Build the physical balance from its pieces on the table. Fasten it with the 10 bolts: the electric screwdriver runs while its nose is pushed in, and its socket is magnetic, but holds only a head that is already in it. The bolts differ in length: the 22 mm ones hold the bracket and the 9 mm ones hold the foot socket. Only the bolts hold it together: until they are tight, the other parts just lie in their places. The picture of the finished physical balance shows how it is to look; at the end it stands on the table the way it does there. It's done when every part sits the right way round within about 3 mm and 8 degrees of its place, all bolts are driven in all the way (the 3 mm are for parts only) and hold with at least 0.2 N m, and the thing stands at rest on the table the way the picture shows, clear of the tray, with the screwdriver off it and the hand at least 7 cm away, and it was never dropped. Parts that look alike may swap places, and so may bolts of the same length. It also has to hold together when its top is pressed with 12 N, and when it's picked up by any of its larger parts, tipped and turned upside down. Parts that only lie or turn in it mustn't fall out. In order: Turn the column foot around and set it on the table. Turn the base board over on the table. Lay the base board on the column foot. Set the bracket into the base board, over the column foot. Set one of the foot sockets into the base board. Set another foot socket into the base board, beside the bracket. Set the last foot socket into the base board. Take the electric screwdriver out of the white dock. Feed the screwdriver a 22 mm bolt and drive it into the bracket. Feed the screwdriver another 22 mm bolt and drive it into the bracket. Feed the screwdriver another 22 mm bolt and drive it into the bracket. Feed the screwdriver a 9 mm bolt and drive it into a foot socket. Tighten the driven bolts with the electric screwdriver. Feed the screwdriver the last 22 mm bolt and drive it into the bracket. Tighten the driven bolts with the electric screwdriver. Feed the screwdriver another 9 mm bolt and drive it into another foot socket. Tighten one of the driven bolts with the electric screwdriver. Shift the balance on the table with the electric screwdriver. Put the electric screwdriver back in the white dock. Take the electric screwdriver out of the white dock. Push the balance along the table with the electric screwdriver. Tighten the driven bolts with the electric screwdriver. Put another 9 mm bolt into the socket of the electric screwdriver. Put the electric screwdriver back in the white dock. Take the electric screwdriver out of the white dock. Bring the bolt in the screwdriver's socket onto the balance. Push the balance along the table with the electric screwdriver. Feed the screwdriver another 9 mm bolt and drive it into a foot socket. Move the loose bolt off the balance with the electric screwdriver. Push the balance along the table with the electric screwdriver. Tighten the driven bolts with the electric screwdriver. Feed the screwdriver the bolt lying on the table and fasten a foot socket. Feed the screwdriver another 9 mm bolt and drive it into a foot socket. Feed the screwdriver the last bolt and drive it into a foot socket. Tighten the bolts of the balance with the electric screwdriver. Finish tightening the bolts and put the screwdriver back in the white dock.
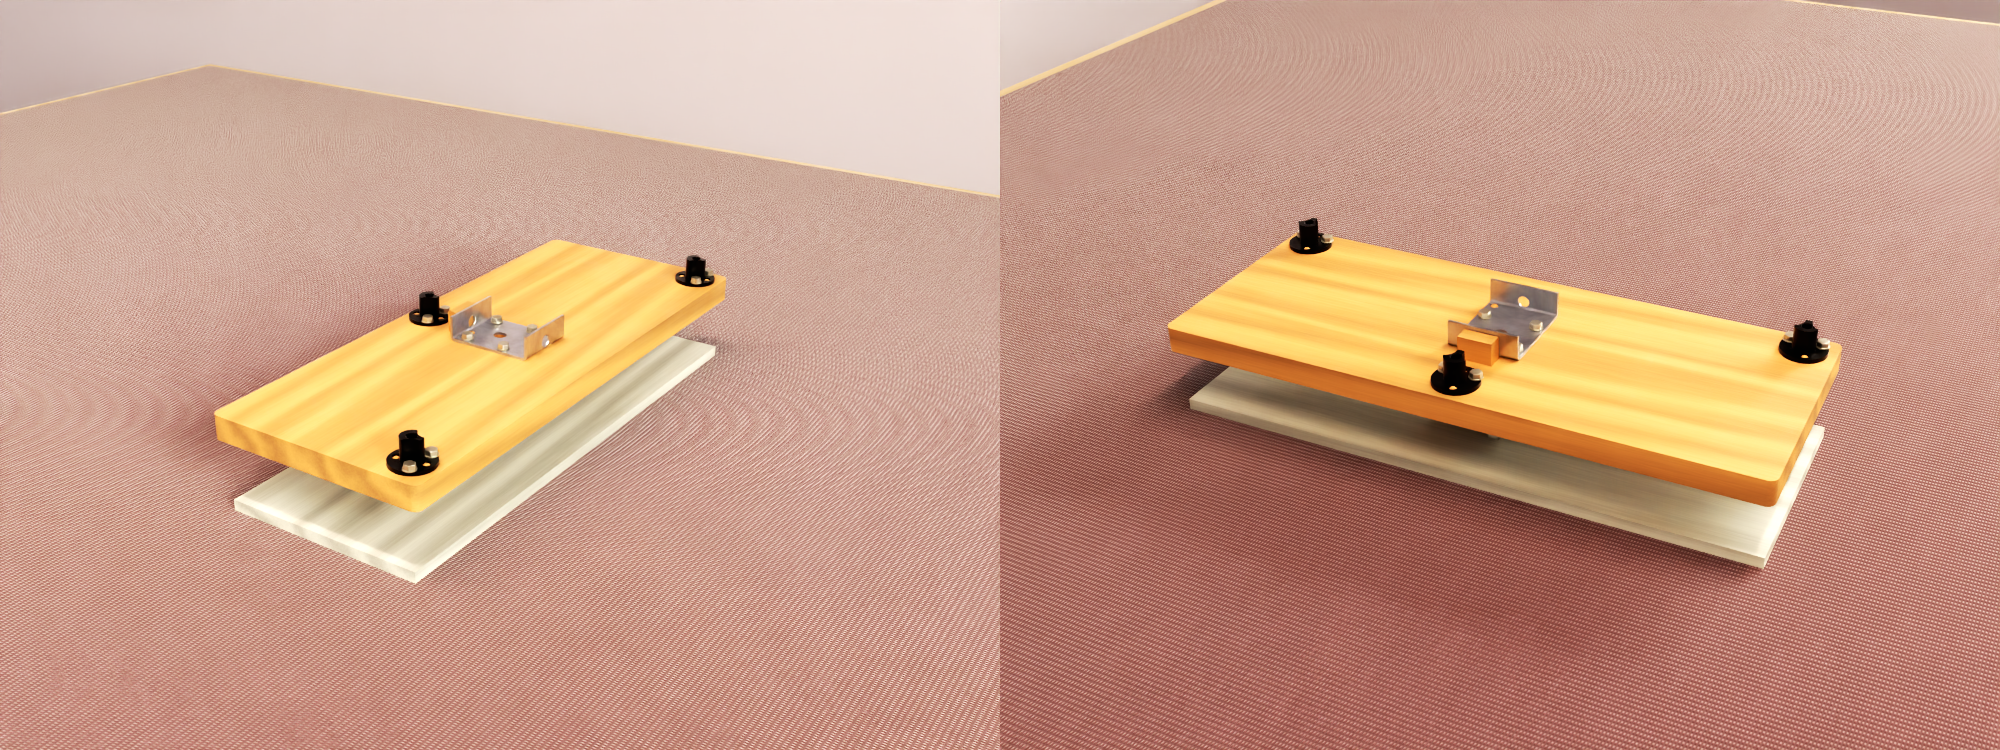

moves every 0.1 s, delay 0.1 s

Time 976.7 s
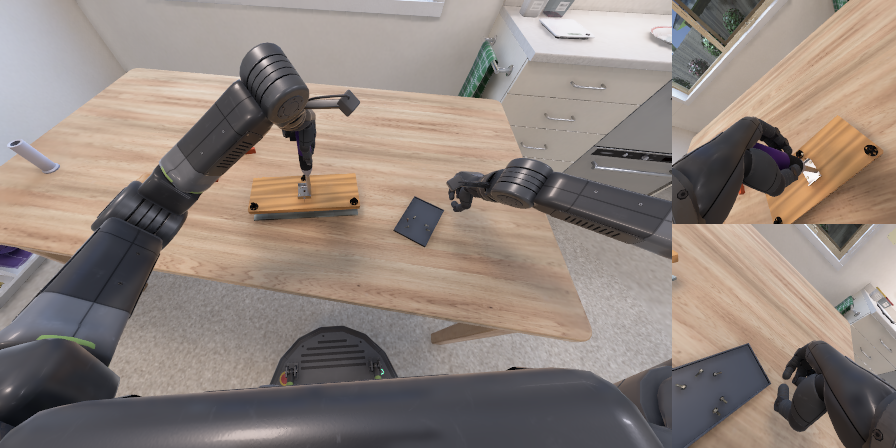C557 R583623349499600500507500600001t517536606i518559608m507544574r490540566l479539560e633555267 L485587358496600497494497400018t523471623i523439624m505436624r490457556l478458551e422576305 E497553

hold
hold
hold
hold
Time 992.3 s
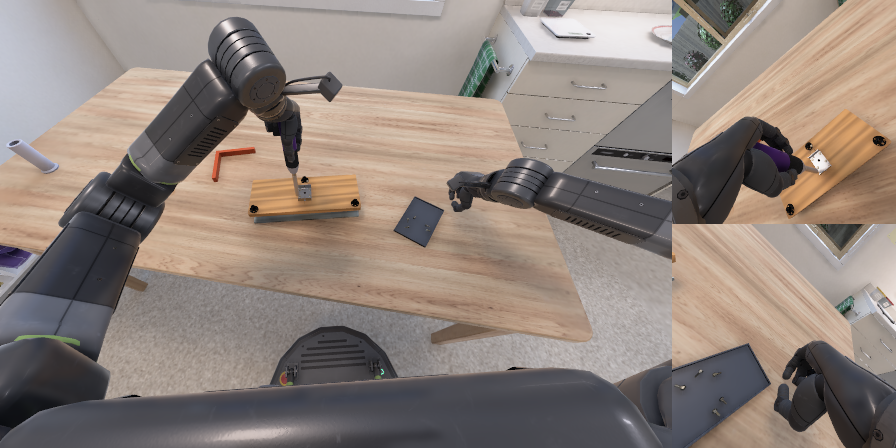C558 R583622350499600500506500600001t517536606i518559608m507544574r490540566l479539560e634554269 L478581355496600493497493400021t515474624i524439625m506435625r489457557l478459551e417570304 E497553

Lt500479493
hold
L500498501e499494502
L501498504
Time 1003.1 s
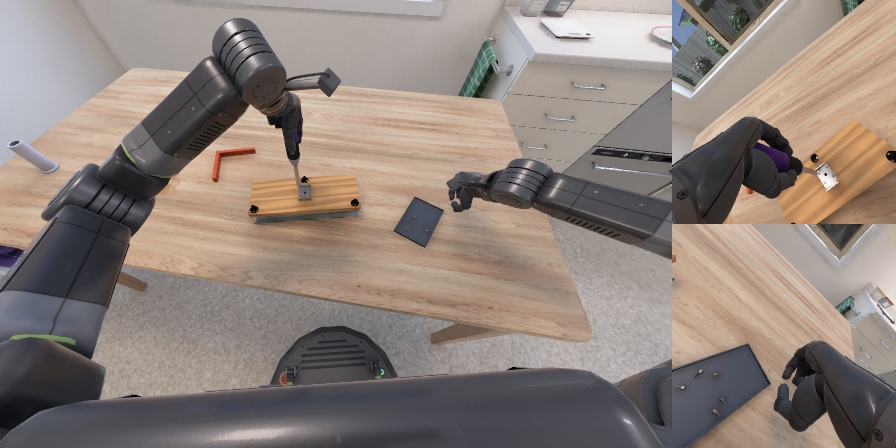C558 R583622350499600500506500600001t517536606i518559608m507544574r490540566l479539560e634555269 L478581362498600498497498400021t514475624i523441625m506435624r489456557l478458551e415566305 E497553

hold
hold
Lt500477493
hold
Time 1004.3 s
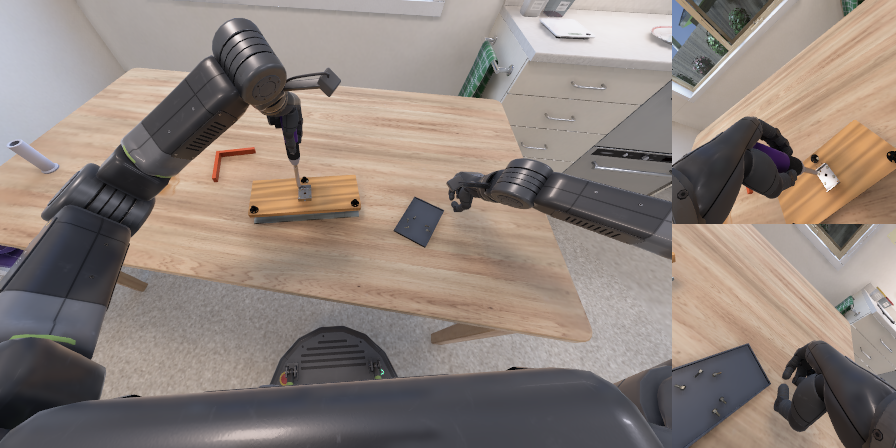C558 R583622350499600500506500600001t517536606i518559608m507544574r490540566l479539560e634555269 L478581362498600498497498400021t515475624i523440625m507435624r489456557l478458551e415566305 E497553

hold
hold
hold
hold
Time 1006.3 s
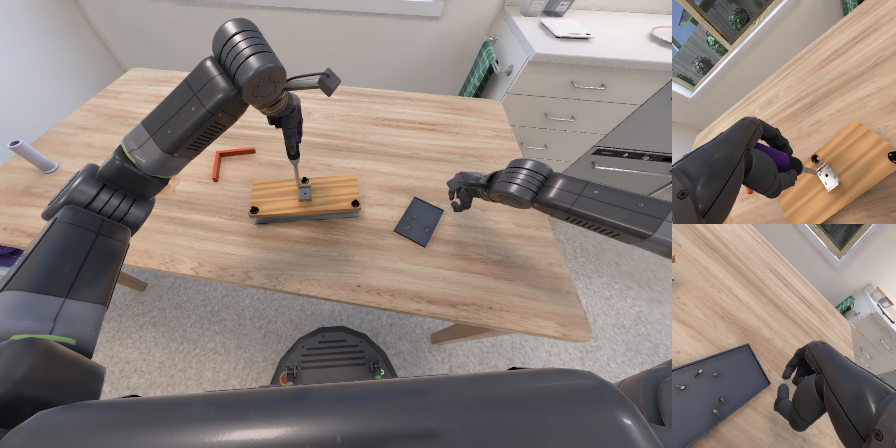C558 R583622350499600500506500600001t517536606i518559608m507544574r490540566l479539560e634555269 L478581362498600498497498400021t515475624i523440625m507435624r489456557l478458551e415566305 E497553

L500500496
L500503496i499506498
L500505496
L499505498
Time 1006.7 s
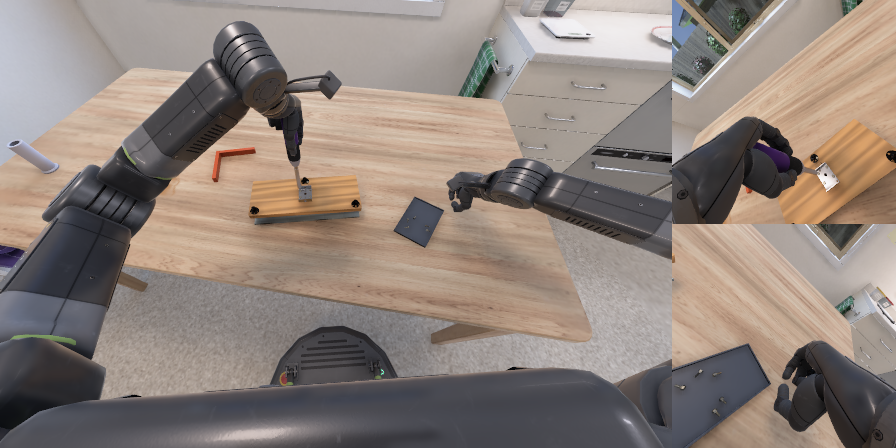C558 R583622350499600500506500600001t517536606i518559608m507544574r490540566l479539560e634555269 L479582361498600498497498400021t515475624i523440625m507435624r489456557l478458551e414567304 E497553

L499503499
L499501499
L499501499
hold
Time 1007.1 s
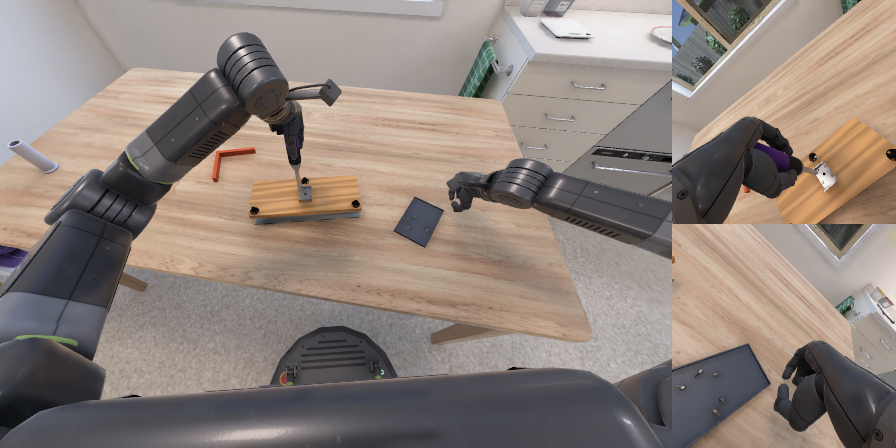C558 R583622350499600500506500600001t517536606i518559608m507544574r490540566l479539560e634555269 L479584361498600498497498400021t515474624i523440625m507435624r489456557l478458551e414568304 E497553

hold
hold
hold
hold
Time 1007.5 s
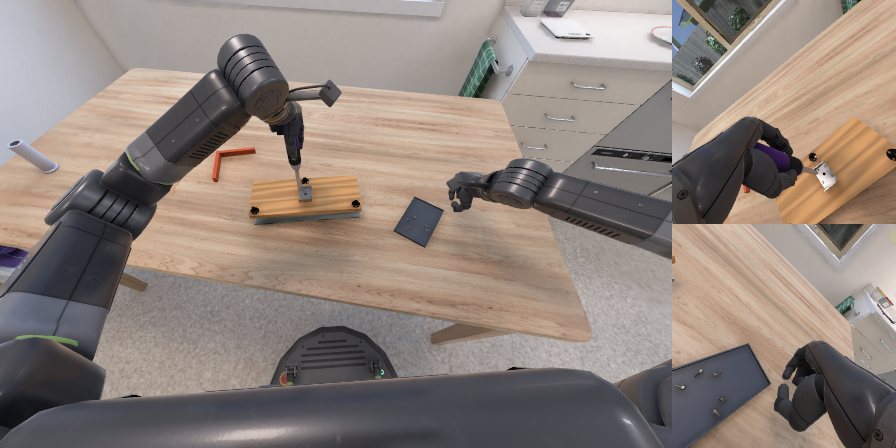C558 R583622350499600500506500600001t517536606i518559608m507544574r490540566l479539560e634555269 L479584361498600498497498400021t515475624i523440625m507435624r489457556l478458551e414568304 E497553

L500501498t501471489i498509496m499515493
L500506498t501470489i498510496
L499509498t501469488
L499510499
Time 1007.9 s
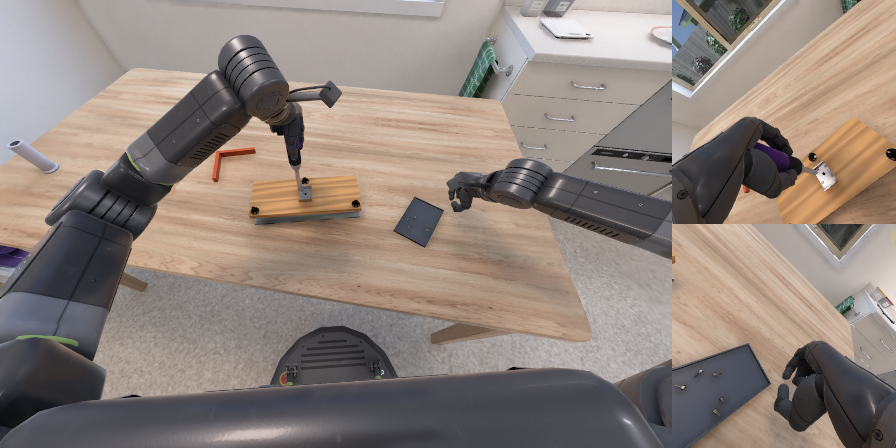C558 R583622350499600500506500600001t517536606i518559608m507544574r490540566l479539560e634555269 L479585361498600499497499400021t515474624i523441624m506436624r489457556l478458551e414569304 E497553

L499510499
hold
hold
Lt503469489i498511496m500513495
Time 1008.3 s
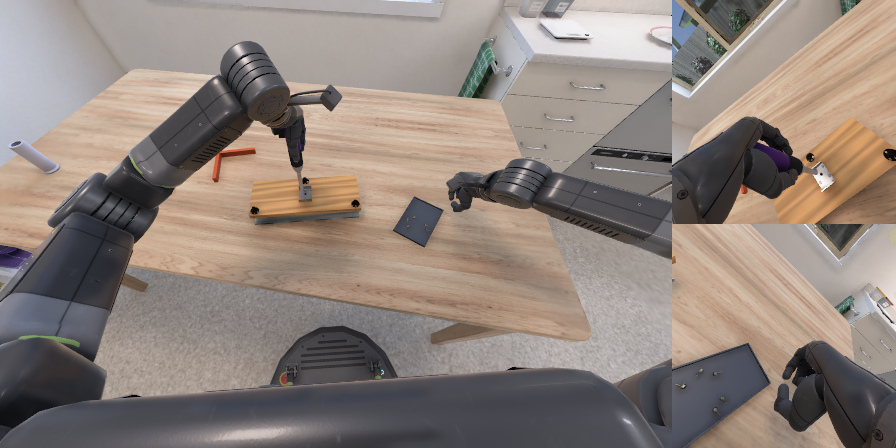C557 R583623349499600500507500600001t517536606i518559608m507544574r490540566l479539560e633555268 L479586360499600499496499400021t516474624i523441624m506436624r489457556l478458551e413570304 E497553

hold
Lt501470489i499513495m499514494
Li499513495m499513495
L499508498t493474490m500514495
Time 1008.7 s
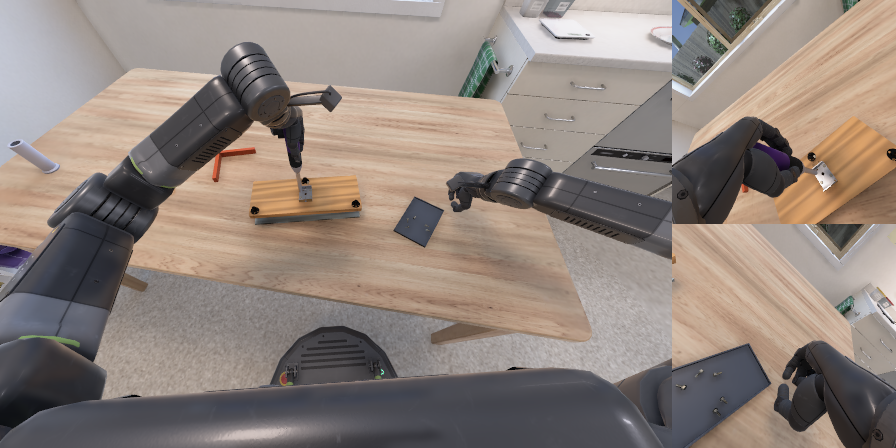C558 R583623348499600500505500600001t517536606i518559608m507544574r490540566l479539560e635556267 L479587358498600499499499400017t523471623i523441624m506437624r489457556l478459551e415571300 E497553

Lt487480492i497515495m500519493
L497509497t486480492
L497510498t485480492m499519492
Lt485479491
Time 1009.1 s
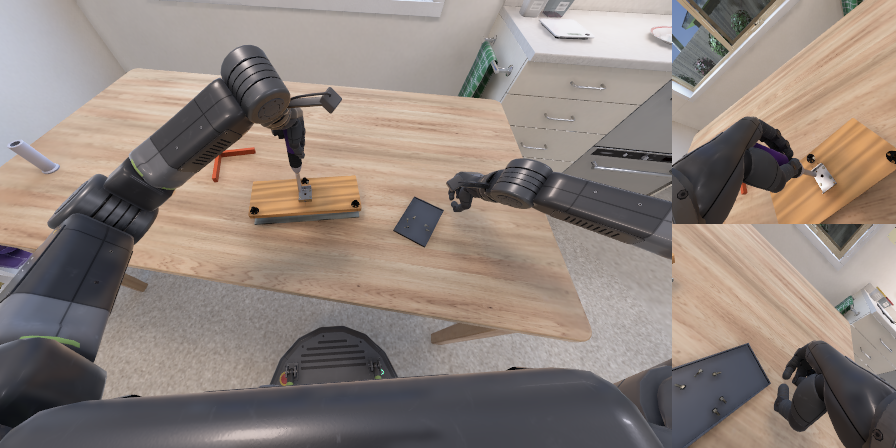C557 R583623349499600500507500600001t517536606i518559608m507544574r490540566l479539560e633555267 L479587361499600500497500400007t527464622i523444624m505438624r489457556l478459551e413571304 E497553

Lt484479490
L496511497t483479490m501518491
hold
Lt494476490i498511495m502515494
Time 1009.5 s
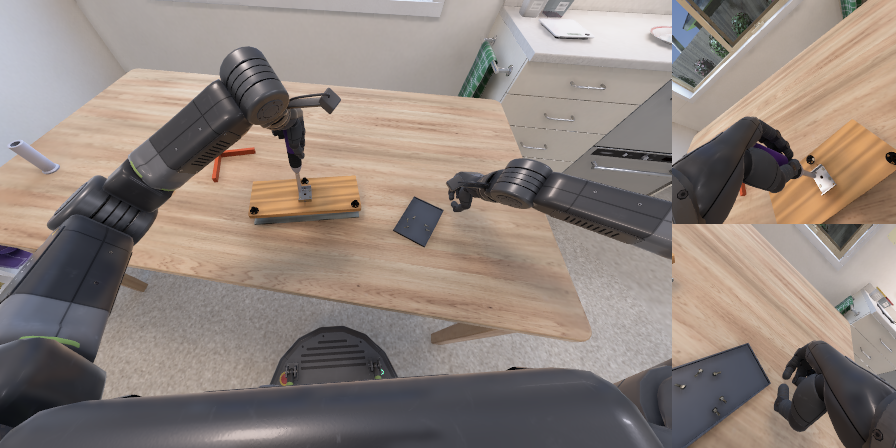C557 R583623349499600500507500600001t517536606i518559608m507544574r490540566l479539560e633555267 L479587361500600501496501400007t526464622i522445624m504438624r489457556l478459551e412571303 E497553

hold
hold
Lm499516493
Lt492478491i499512495e509516499
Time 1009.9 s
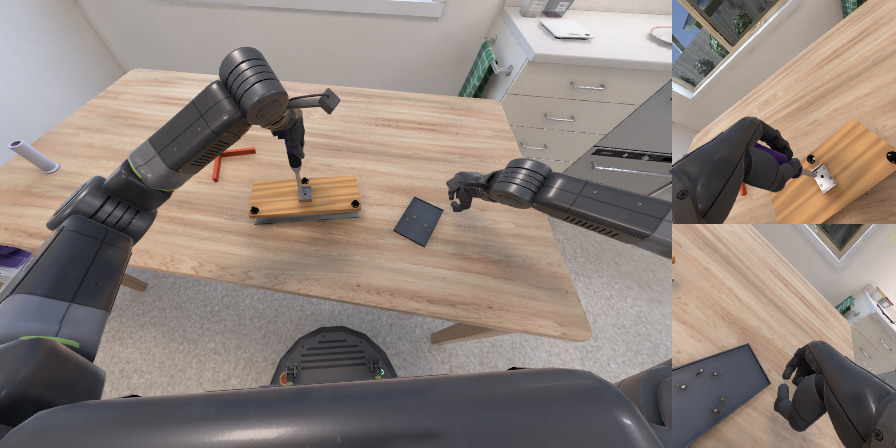C557 R583623349499600500507500600001t517536606i518559608m507544574r490540566l479539560e633555267 L479587361500600501496501400007t527463622i522444624m507438625r489457556l478459551e412571303 E497553

L497507498t492480492i499511496m499514494
L497503498t492481492i499510496
L497500498t492482493m500514494
L498498497t491483493i498509496
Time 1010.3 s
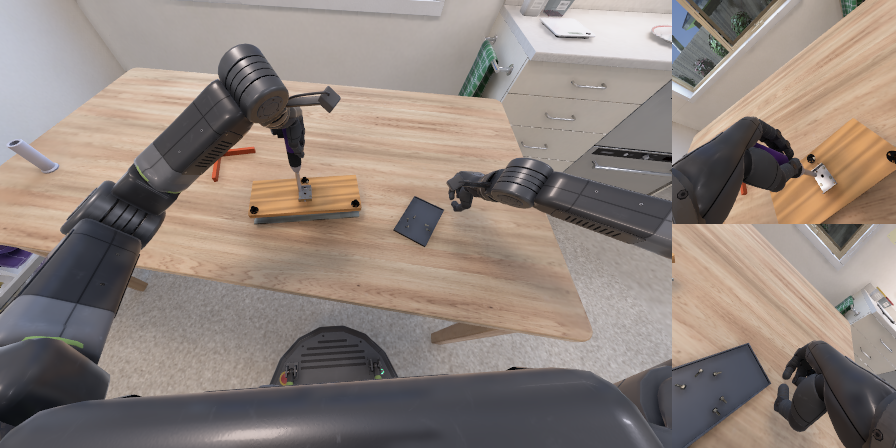C557 R583622349499600500507500600001t517536606i518559608m507544574r490540566l479539560e633555267 L479586360499600500496500400007t527463622i524444624m505438625r489457556l478459551e414574303 E497553

Lm500513495
Lt491484494
hold
Li498508497
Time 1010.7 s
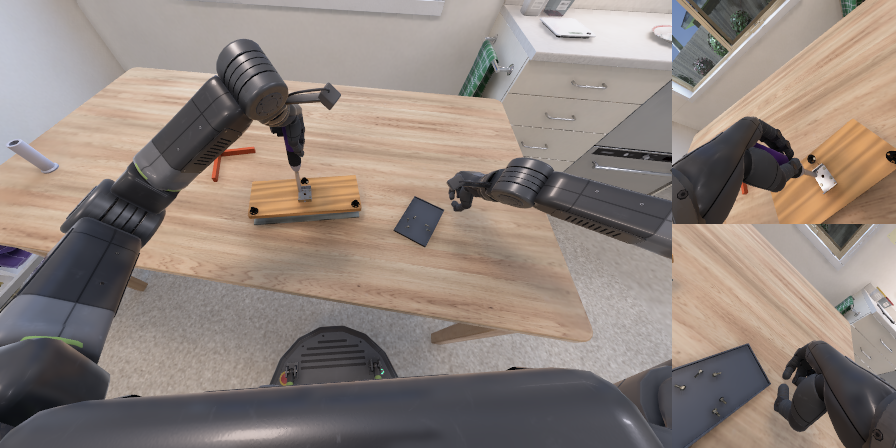C558 R586625346499600500506500600001t517536606i518559608m507544574r490540566l479539560e636558264 L481588357499600500497500400007t527463622i524444624m505438625r489457556l478458551e418576300 E497553

hold
hold
hold
hold
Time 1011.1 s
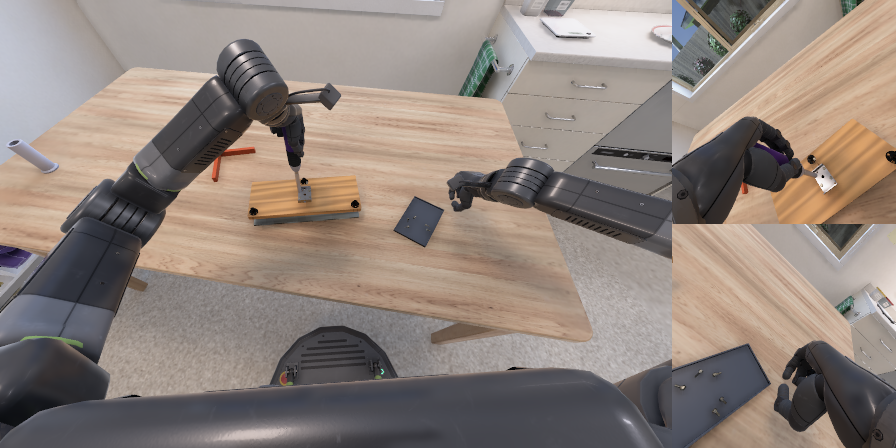C558 R586625346499600500506500600001t517536606i518559608m507544574r490540566l479539560e636558264 L481588357499600500497500400007t527464622i523444624m505438625r489457556l478458551e418576300 E497553

hold
hold
hold
hold
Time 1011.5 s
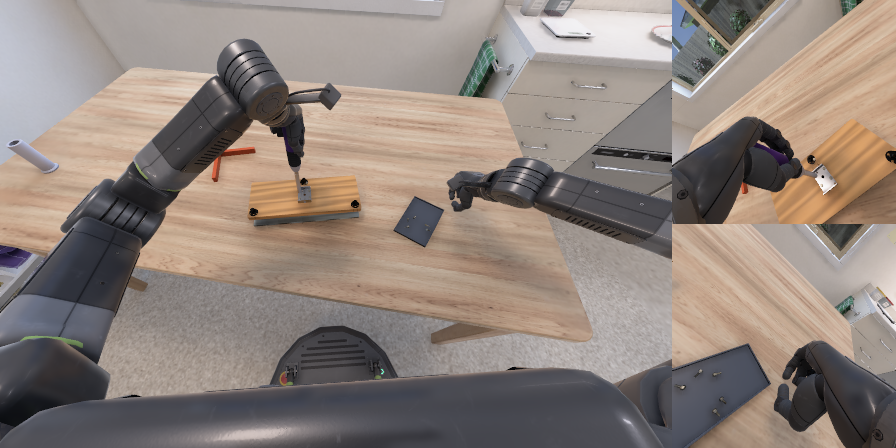C558 R586625346499600500506500600001t517536606i518559608m507544574r490540566l479539560e636558264 L481588357499600499497499400007t527464622i523445624m505438625r489457556l478458551e418576300 E497553

hold
hold
hold
hold
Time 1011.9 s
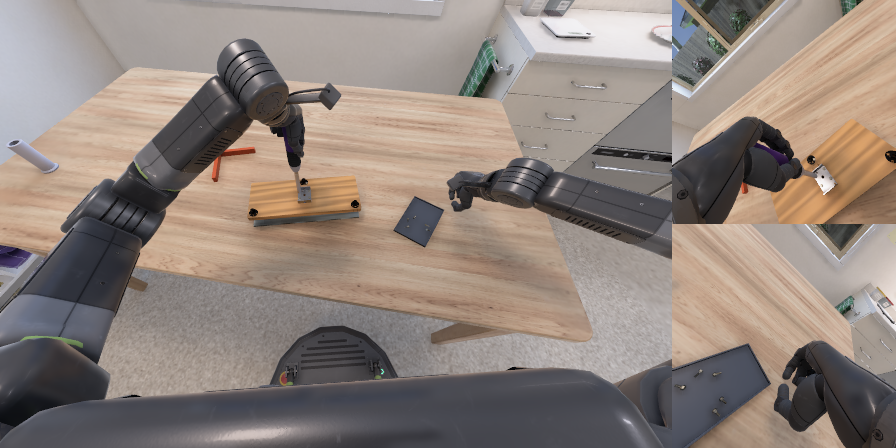C558 R586625346499600500506500600001t517536606i518559608m507544574r490540566l479539560e636558264 L481588357499600499497499400007t527464622i523445624m505438625r489457556l478458551e418576300 E497553

Lt495492498i499504499m500506498
L498501499t501500500i500499500m500501500
L497500499497499502500t500501500m500499500
L495499498494499503500t499501500i500498500m500498500
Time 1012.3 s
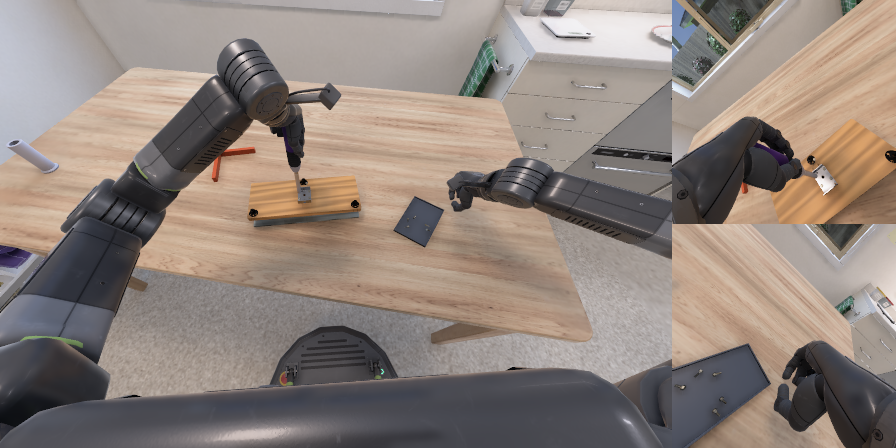C558 R586625346499600500506500600001t517536606i518559608m507544574r490540566l479539560e636558264 L481588357499600499497499400009t529465622i524444624m506437625r489457556l478458551e418575300 E497553

L495499498493499503500t498502500i500498500m500498500
Lt498503500i500499499m500499499
L498500499t493510502i500491500m500494499r500501502l500500502
L499501499t490512502i500489500m500494499r500502507l500501503
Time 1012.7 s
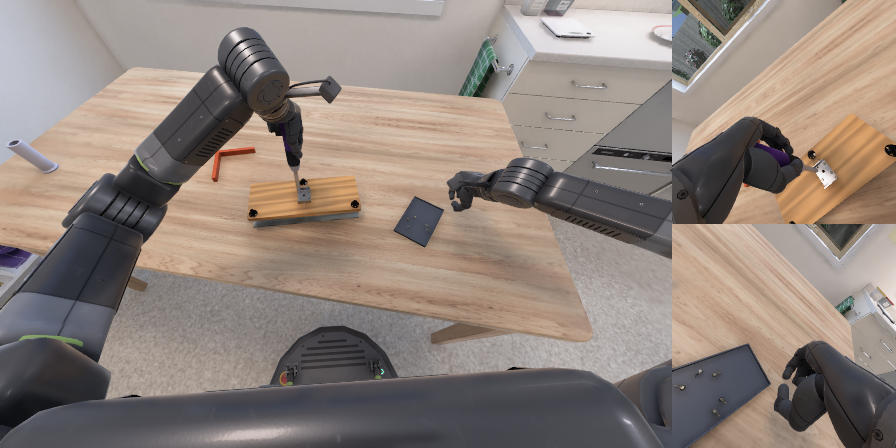C558 R586625346499600500506500600001t517536606i518559608m507544574r490540566l479539560e636558264 L480588356496600492498492400017t528468622i525439625m506433625r489457557l478458551e419574301 E497553

Lt488512502i499488500l501502506
L500502499t487509500i499496500m501500500r501501505
Lt489505500i499500500r501500506l500500503
Lt492502500i500502501r501500507l500500502
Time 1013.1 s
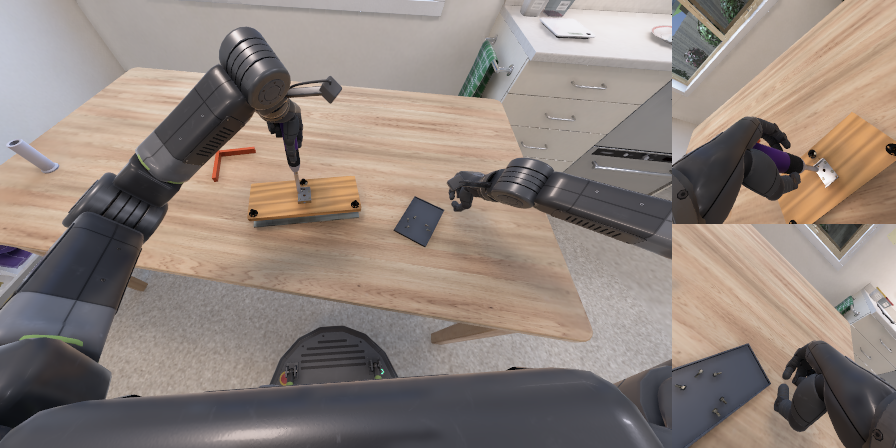C558 R583622350499600500506500600001t517536606i518559608m507544574r490540566l479539560e634554269 L478585360496600492499492400039t516481624i524427625m506428625r489459563l479461557e418571305 E497553

Lt496500500r500500507l500500502
Lt499498500
Lt502497500
Lt503496500r500500502
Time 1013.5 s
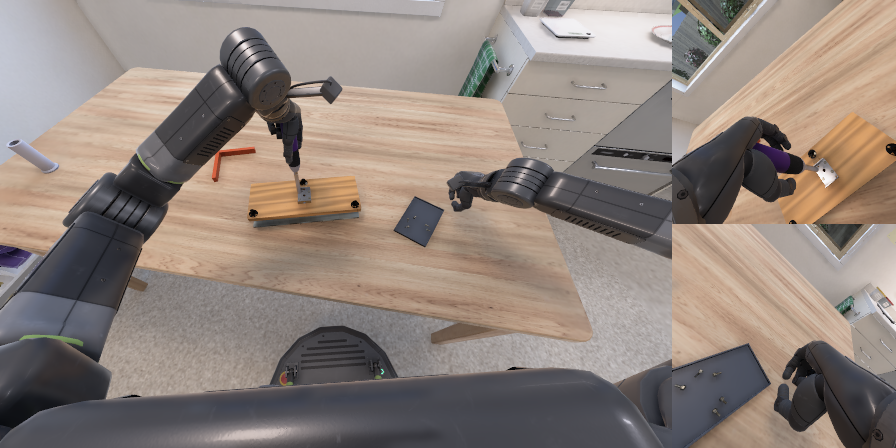C558 R583622350499600500506500600001t517536606i518559608m507544574r490540566l479539560e634554269 L478585360496600492499492400039t508483624i524429626m507429625r490460570l478460559e418571305 E497553

Lt504496500
Lt503496500r500501499
Lt503497500
Lt502499500r500500497
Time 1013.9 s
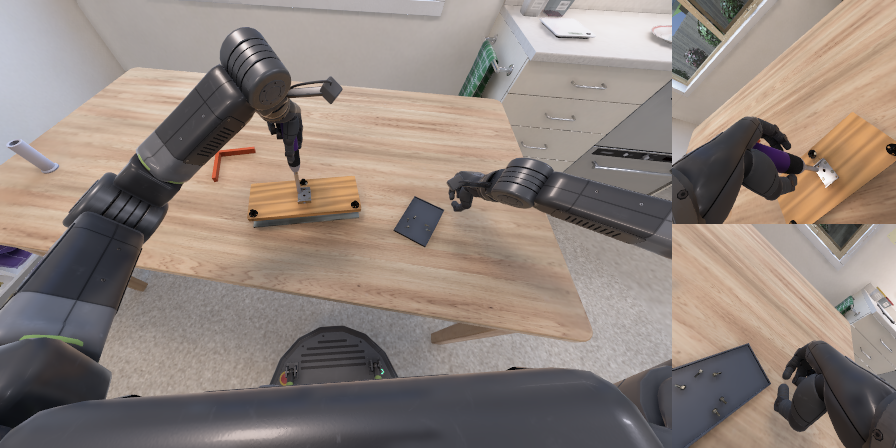C558 R583622350499600500506500600001t517536606i518559608m507544574r490540566l479539560e634554269 L478585360496600492499492400035t513479624i524429626m507429625r490460571l478460559e418571305 E497553

L499500498t502496500i500503499m500501500r500500496
Lt501492499i500506499m500503500l501500498
Lt501485497i499508498m499506498r500500497
L500501498t502479494i499510498m499509497r500500497l501500497
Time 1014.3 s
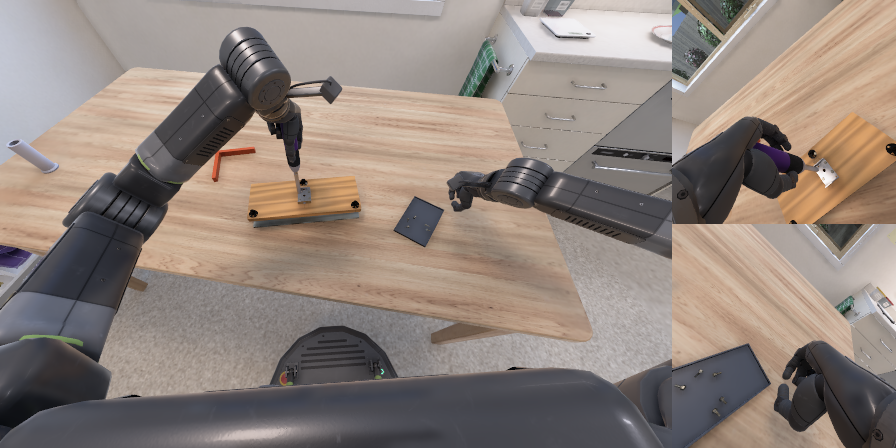C558 R583622350499600500506500600001t517536606i518559608m507544574r490540566l479539560e634554269 L478585360496600492499492400028t515475624i524433625m507431625r490460567l479460558e417571305 E497553

Lt502478493i499509498m500509497r500500497
Lt502477492i499509497m500510497r500500497l500500498
L499500499t502477493r500500497l500500498
Lr500500497l500500498
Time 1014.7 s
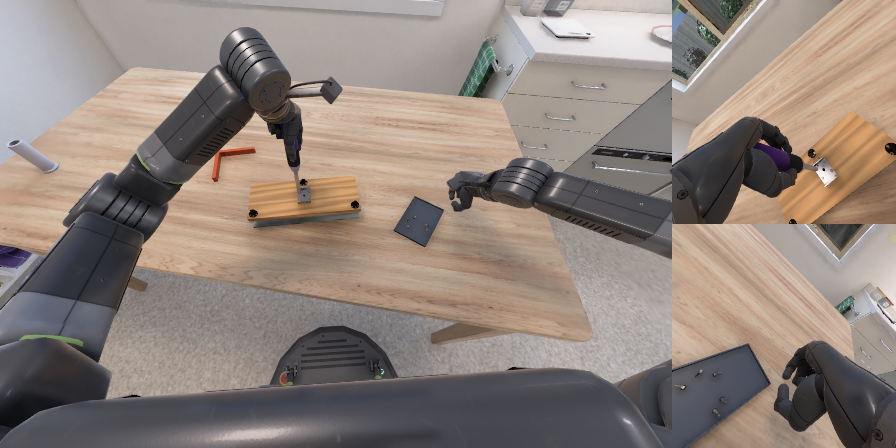C558 R583622350499600500506500600001t517536606i518559608m507544574r490540566l479539560e634554269 L478585360496600492499492400022t516473624i523437624m506434624r490460564l479460556e418571305 E497553

Li499508498r500500497l500499498
Lr500500497l500499498
Ll500499498
Lr500500497l500499498
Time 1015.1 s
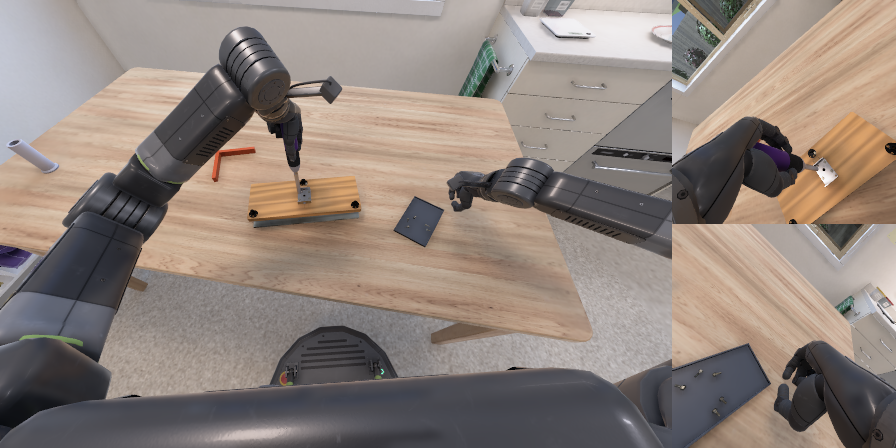C558 R583622350499600500506500600001t517536606i518559608m507544574r490540566l479539560e634554269 L478585360496600492499492400022t516473624i524437624m506434624r490460561l478459553e417571305 E497553

hold
Lr500499497e511517498
Lt501478493
L496501499501500497500
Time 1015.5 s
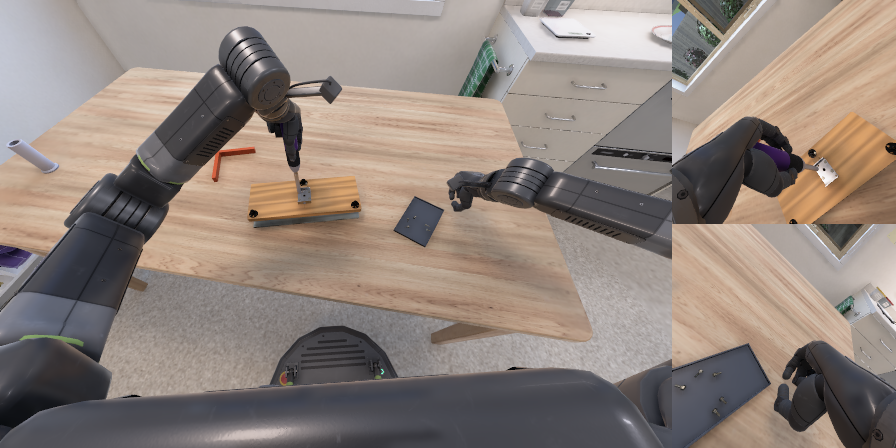C558 R583622350499600500506500600001t517536606i518559608m507544574r490540566l479539560e634554269 L478585360496600491499491400022t516473624i524437624m506434624r490460559l478458551e420575304 E497553

L491500499501500494500r500499498
L487500498501500491500
L485500498501500490500
L484501497502500489500r500499499
